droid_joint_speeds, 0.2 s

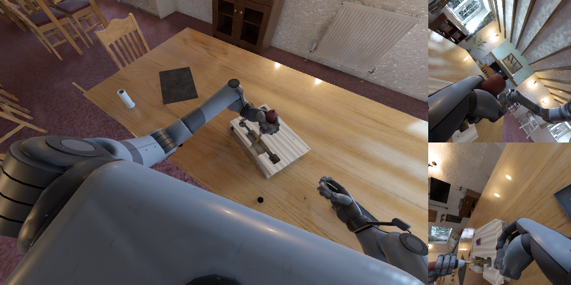R joints -49 49 11 125 125 -31 31, 359 -287 120, 35 94 1, 77 -29 -57, 0, tips 18 39 107, 24 50 109, 6 43 72, -13 41 64. L joints 29 14 -25 79 117 -88 9, 424 -73 212, -91 -42 3, -42 91 -2, 0, tips 38 -58 105, 24 -36 71, 6 -35 71, -12 -31 65. Torso joints 672. Base. Head 21 62. Camera 110 23 648, 43 17 -88, 36 -93 0

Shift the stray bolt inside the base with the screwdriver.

[0.00, 0.00, 0.00, 0.00, 0.00, 0.00, 0.00, 1.00, 0.000, 0.000, 0.000, 0.000, 0.000, 0.000, 0.000, 0.000, 0.000, 0.000, 0.000, 0.000, -0.01, 0.00, -0.01, 0.03, -0.01, 0.01, 0.01, 1.00, 0.000, 0.000, 0.000, 0.000, 0.000, 0.000, 0.000, 0.000, -0.005, 0.000, 0.000, 0.000, 0.000, 0.000, 0.000, 0.00, 0.00, 0.00]
